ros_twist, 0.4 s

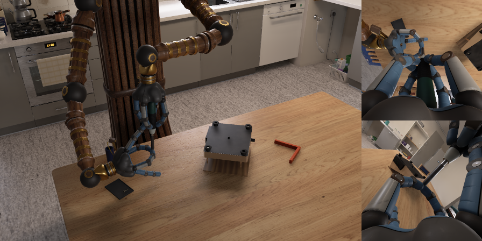R 663 -193 941, 1 99 15, 100 -1 0, 0, tips 0 -7 162, 135 0 166, 0 8 162, -135 0 166. L 654 -192 1072, 6 -6 -100, -73 68 -9, 23, tips 0 22 178, 15 -4 177, -7 -21 177, -29 7 177. Base. Camera 1850 -609 1832, -78 36 -51, 44 90 -4

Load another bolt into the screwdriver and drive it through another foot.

right_twist: {linear: {x: 0.000, y: 0.000, z: 0.001}, angular: {x: 0.00, y: 0.00, z: 0.00}}
right_gripper: {position: 0.000}
right_thumb: {thumb_x: 0.000, thumb_y: 0.006, thumb_z: -0.005}
right_index: {index_x: -0.005, index_y: 0.000, index_z: 0.005}
right_middle: {middle_x: -0.002, middle_y: -0.009, middle_z: -0.007}
right_ring: {ring_x: 0.006, ring_y: 0.000, ring_z: 0.005}
left_twist: {linear: {x: -0.007, y: -0.003, z: 0.000}, angular: {x: 0.00, y: -0.04, z: 0.22}}
left_gripper: {position: 0.008}
left_thumb: {thumb_x: 0.000, thumb_y: 0.000, thumb_z: 0.000}
left_index: {index_x: 0.000, index_y: 0.000, index_z: 0.000}
left_middle: {middle_x: 0.000, middle_y: 0.000, middle_z: 0.000}
left_ring: {ring_x: 0.000, ring_y: 0.000, ring_z: 0.000}
cmd_vel: {linear: {x: 0.000, y: 0.000}, angular: {z: 0.000}}
